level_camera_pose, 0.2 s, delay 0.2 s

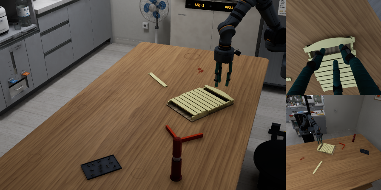R 409 841 1617, 0 100 0, 90 0 -43, 50. Base. Camera 945, -1 49 87, 100 2 0
R602710654500600500590500457050 B500500500

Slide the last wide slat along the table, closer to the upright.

B500528500
